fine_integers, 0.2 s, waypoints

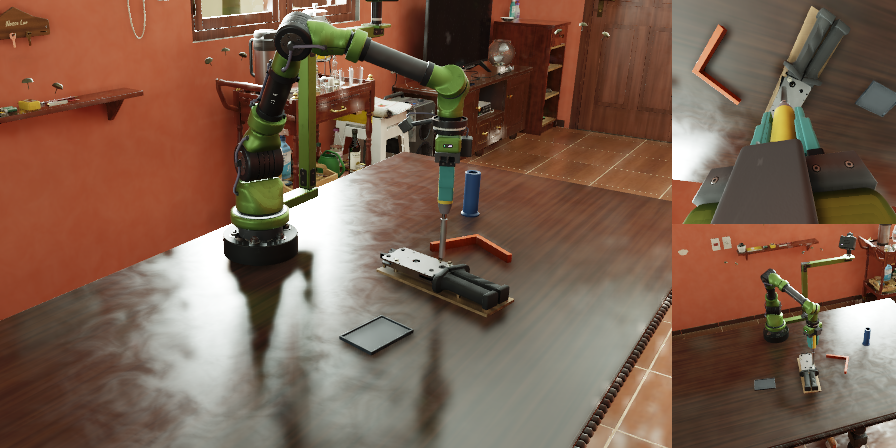R 399 118 191, 2 0 -100, 43 -90 0, 31. Camera 1021 -1156 658, -54 76 -36, 82 58 1
39860,11830,19144,30651,6845,266,3069

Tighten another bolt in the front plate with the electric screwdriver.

39861,11830,19044,30661,6855,247,2054
